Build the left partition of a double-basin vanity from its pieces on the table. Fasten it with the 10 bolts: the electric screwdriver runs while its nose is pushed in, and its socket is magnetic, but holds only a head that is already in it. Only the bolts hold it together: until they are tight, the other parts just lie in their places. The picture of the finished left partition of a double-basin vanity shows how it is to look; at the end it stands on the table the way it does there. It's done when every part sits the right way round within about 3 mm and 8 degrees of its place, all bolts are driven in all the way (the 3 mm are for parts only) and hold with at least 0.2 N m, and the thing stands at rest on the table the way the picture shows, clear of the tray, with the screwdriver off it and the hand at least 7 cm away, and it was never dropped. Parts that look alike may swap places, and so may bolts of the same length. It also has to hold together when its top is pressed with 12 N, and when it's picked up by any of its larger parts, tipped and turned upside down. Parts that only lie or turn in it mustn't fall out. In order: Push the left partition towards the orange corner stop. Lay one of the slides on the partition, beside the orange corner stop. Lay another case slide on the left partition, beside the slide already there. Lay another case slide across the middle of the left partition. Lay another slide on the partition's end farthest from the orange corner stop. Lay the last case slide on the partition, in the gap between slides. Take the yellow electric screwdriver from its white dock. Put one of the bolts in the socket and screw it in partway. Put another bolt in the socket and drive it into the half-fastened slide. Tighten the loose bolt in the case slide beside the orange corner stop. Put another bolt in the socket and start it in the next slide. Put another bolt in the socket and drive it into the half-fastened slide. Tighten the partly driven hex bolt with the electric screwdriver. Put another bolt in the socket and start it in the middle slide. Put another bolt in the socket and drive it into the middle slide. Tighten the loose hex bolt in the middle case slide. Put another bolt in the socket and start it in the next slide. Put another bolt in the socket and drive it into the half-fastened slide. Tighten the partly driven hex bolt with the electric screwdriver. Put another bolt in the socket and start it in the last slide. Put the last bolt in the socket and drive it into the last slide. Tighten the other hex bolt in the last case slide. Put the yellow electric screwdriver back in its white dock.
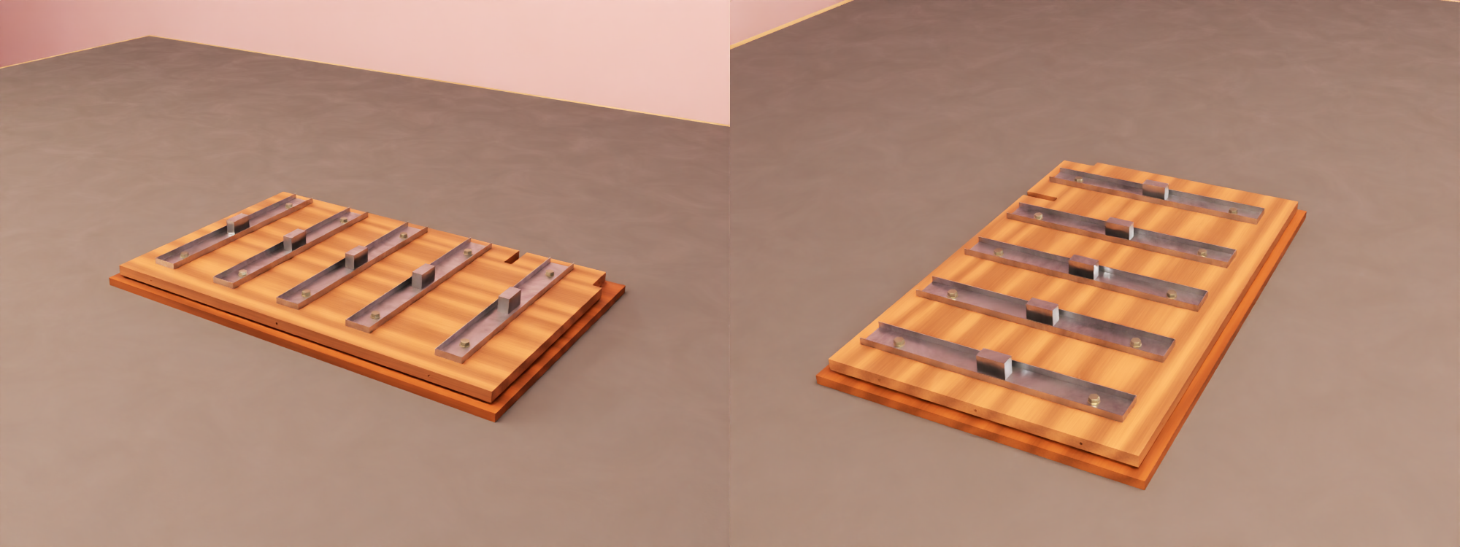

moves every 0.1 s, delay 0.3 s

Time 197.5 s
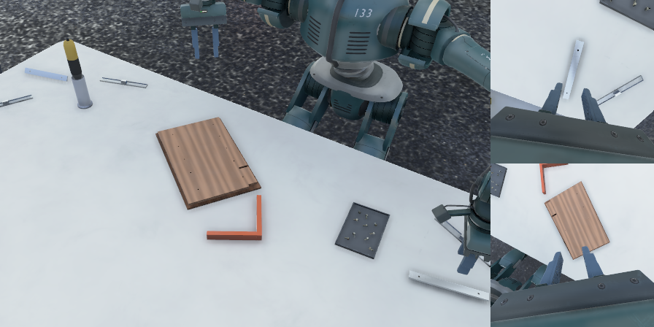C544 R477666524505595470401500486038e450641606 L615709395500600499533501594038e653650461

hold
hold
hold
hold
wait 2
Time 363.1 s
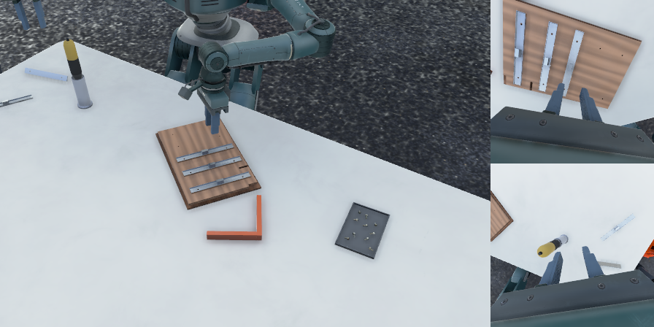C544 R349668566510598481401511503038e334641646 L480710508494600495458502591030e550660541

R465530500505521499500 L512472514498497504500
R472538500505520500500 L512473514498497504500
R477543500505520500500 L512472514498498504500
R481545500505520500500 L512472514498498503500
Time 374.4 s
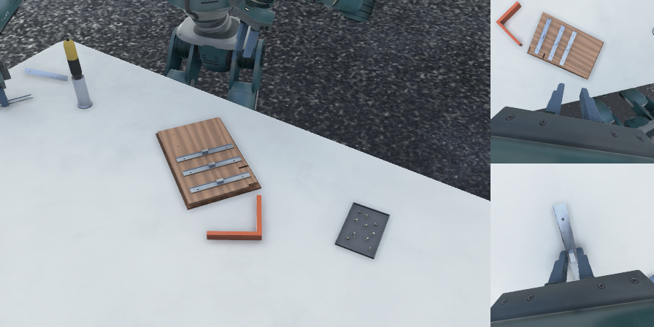C544 R310732565501600501452500588018e335654631 L501665529474595482445501584030e579646561

R524474484500481500500 L522500493
R531485478500477500500 L523500493
R535494474500476500500 L523500493
R537499472500476500500 L522500492
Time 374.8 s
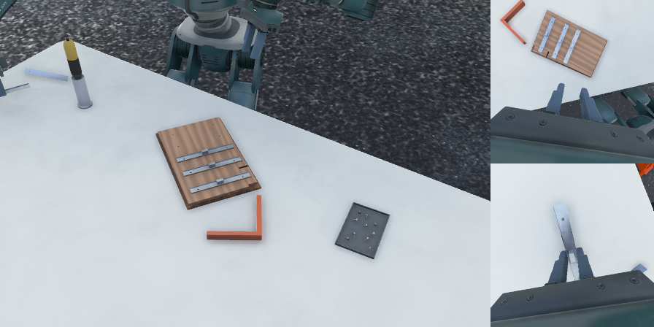C544 R312721564501600501446500584018e334651633 L507665528474595482445501584030e582646565

R538500472500476500500 L521499492
R538501471500476500500 L519499493
R538501471500476500500e510497472 L515499495
R537501470500477500500 L510500497e503499506
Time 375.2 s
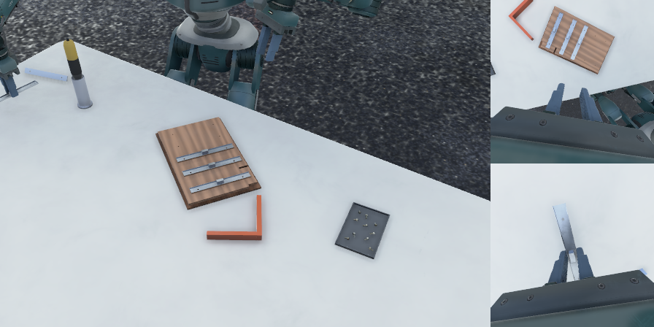C544 R326717554501600501421500561018e336650626 L516665524474595482445501584030e586647571

R536501470500477499500e514499469 L506500499
R536501471500476499500 Le500504500
R537497471499476500500e516497471
R540499474500476500500 Le499505497
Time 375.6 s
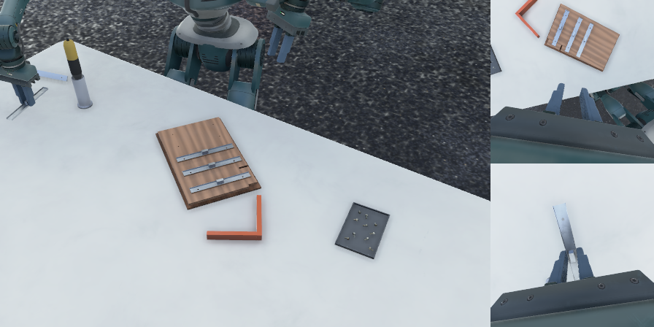C544 R342717541500600501405500530018e340649614 L522665522474595482445501584030e588646574

R542497477499476500500
R544501485500476500500
R546499491499476500500
R547499497500476500500
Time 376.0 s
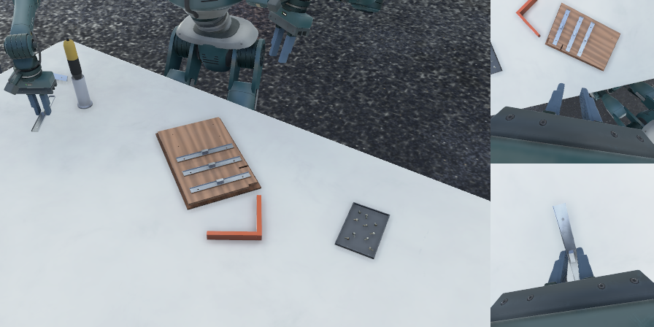C544 R357716529500600501400501496018e347649602 L523665522474595482445501584030e589646575

R548499500500476500500e512496487
R548498501500476500500 Le500500500
R549499501500476499500e514497485
R548501502500476499500
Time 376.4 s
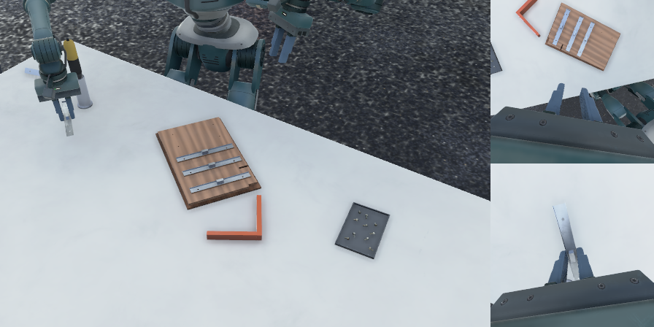C544 R376716525500600501408500462018e352650595 L523665522474595482445501584030e588647575

R548497501500476500500
R547500503500477500500
R547501502500477500500
R547501501500476500500
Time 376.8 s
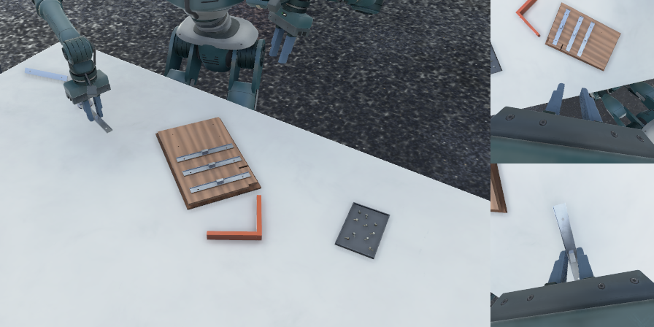C544 R396716525500600501426500432018e358649589 L523665522474595482445501584030e588647575

R547501502500476500500
R546501502500477500500
R547501502500477499500
R548500502500476499500
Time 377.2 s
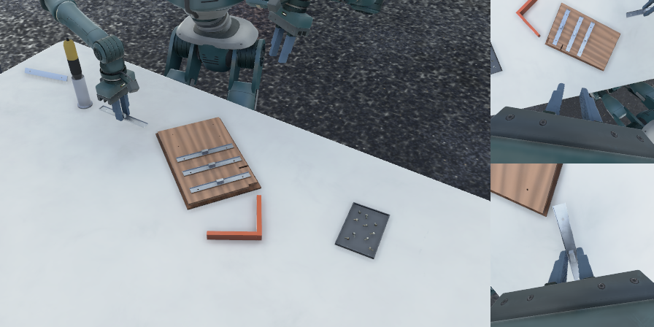C544 R416716526499600501454500411018e367649581 L523665522474595482445501584030e588647575

R548499503500476500500
R547499504500476500500
R546500503500476500500
R545503502500476500500
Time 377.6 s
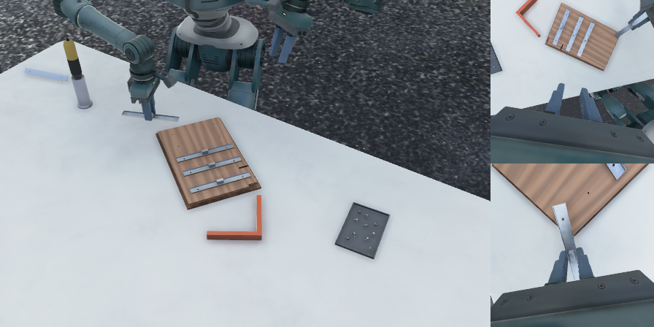C544 R436717527500600501486501401018e379651575 L523665522474595482445501584030e588647575

R540509501499478500500
R527520500499484500500
R514525499500490499500
R505521498500495499500
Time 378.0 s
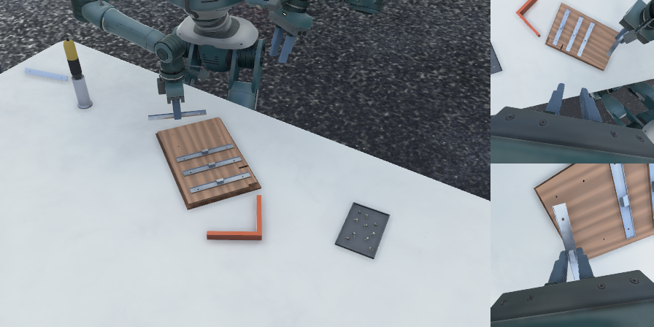C544 R455717528499600501521501402018e394651570 L523665522474595482445501584030e588647575

R501512499
R500505500
hold
hold
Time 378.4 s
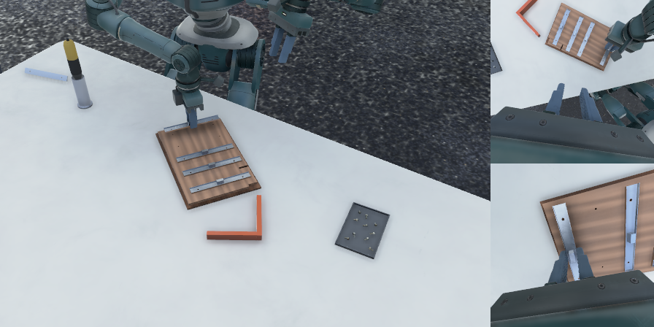C544 R463725528499600500538501407018e402656569 L523665522474595482445501584030e588647575

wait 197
R500501500
R501502501499500501500
R501504501
R502504502
